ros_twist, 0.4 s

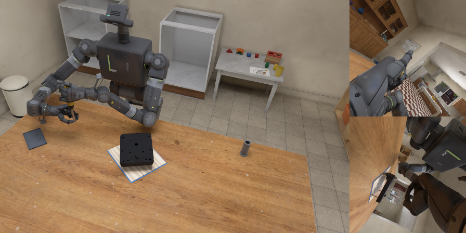R 430 -112 162, 35 92 -19, -93 36 0, 0, tips 18 39 107, 19 51 108, 7 45 63, -10 43 56, -22 41 51. L 424 -174 372, -6 -99 14, -98 3 -20, 0, tips 68 -94 79, 21 -34 68, 6 -30 60, -11 -25 55, -29 -43 71. Base. Camera 1317 625 1126, -75 -17 -65, -27 96 7

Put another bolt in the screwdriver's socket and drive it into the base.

right_twist: {linear: {x: 0.003, y: -0.002, z: 0.001}, angular: {x: 0.00, y: 0.01, z: -0.31}}
right_gripper: {position: 0.000}
right_thumb: {thumb_x: 0.000, thumb_y: 0.000, thumb_z: 0.000}
right_index: {index_x: 0.000, index_y: 0.000, index_z: 0.000}
right_middle: {middle_x: 0.000, middle_y: 0.000, middle_z: 0.000}
right_ring: {ring_x: 0.000, ring_y: 0.000, ring_z: 0.000}
right_little: {little_x: 0.000, little_y: 0.000, little_z: 0.000}
left_twist: {linear: {x: 0.000, y: 0.000, z: 0.000}, angular: {x: 0.00, y: 0.00, z: 0.00}}
left_gripper: {position: 0.001}
left_thumb: {thumb_x: 0.000, thumb_y: 0.000, thumb_z: 0.000}
left_index: {index_x: 0.000, index_y: 0.000, index_z: 0.000}
left_middle: {middle_x: 0.000, middle_y: 0.000, middle_z: 0.000}
left_ring: {ring_x: 0.000, ring_y: 0.000, ring_z: 0.000}
left_little: {little_x: 0.000, little_y: 0.000, little_z: 0.000}
cmd_vel: {linear: {x: 0.000, y: 0.000}, angular: {z: 0.000}}
